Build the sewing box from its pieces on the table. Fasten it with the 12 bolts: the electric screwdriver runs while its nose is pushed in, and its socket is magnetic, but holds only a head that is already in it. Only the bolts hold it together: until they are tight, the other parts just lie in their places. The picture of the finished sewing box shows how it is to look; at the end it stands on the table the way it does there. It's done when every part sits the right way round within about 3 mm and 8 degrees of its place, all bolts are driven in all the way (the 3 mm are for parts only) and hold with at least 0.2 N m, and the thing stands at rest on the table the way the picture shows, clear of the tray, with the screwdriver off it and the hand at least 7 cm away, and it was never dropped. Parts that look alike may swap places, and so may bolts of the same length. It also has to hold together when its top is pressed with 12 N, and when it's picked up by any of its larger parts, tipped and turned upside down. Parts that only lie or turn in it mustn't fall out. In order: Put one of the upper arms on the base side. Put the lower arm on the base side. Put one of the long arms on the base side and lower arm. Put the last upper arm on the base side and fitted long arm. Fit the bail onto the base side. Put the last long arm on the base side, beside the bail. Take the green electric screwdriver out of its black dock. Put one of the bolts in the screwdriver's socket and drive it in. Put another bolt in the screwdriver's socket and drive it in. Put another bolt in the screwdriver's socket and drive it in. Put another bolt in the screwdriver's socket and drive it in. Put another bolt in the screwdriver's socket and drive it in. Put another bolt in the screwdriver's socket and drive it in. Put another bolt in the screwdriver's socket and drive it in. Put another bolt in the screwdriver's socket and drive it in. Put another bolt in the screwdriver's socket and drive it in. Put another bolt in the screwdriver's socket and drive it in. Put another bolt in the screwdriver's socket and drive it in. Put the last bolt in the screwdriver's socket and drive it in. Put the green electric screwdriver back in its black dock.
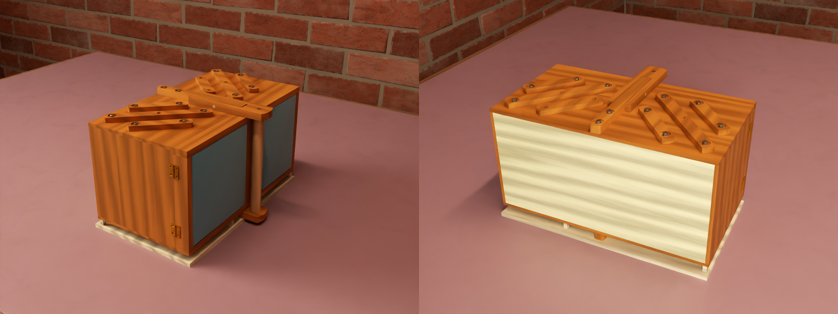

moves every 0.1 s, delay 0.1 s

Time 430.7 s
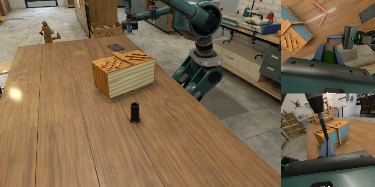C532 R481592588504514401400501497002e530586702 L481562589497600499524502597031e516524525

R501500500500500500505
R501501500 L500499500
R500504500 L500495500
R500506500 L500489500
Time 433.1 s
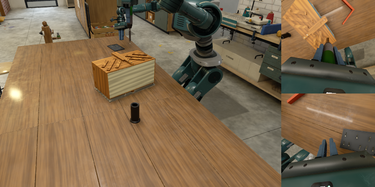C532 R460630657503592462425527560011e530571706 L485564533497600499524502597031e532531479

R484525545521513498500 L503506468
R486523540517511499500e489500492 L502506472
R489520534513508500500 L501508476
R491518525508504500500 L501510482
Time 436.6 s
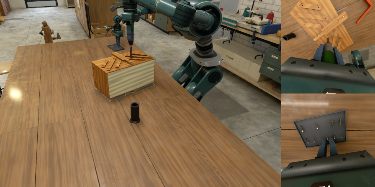C532 R451650686501600498443502582011e523575701 L487579513497600498524502597031e542541466

hold
hold
hold
hold
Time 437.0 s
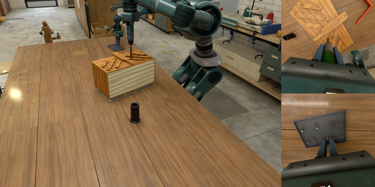C532 R451650686501600498443502582011e523575701 L487579513498600499524502597031e542542466

hold
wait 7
L500500501
L500503501
L500506501
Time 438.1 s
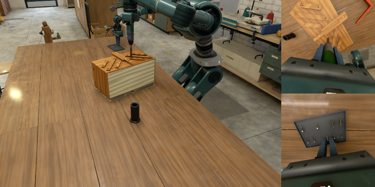C532 R451650686501600498443502582011e523575701 L487579513497600499524502597031e542541466

L500507500
hold
L500505500
L500506500
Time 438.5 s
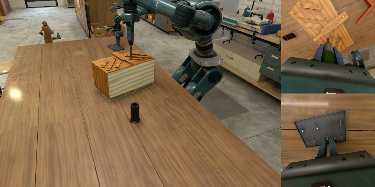C532 R451650686501600498443502582011e523575701 L487580513497600498524502597031e542542466

hold
hold
hold
hold
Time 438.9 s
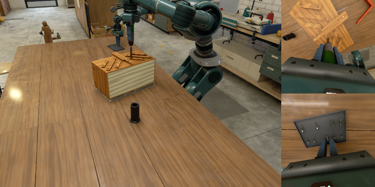C532 R451650686501600498443502582011e523575701 L487580513497600498524503597031e542542466

Le497514499
L499506500
hold
hold
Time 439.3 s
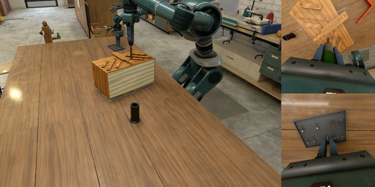C532 R451650686501600498443502582011e524575701 L487581513497600498524502597031e541545466

L500506500
L500507500
hold
hold
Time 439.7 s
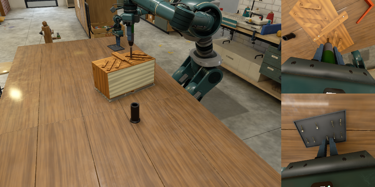C532 R451650686501600498443502582011e524575701 L487581513497600498524503597031e541545466

hold
hold
hold
hold
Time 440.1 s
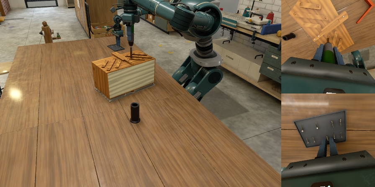C532 R451650686501600498443502582011e524575701 L487581513497600498524502597031e541545466

L499507500
hold
hold
hold
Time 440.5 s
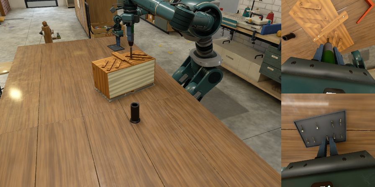C532 R451650686501600498443502582011e524575701 L487581513497600498524502597031e541545466

hold
hold
L500507500
hold
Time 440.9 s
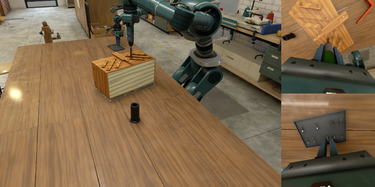C532 R451650686501600498443502582011e524575701 L487581513497600498524502597031e541545466

hold
hold
L499507500
hold
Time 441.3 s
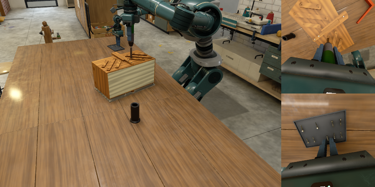C532 R451650686501600498443502582011e524575701 L487581513497600498524503597031e541545466

hold
hold
hold
hold
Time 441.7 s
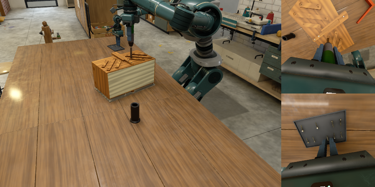C532 R451650686501600498443502582011e524575701 L487581513497600498524502597031e541545466

hold
L500507500
hold
hold
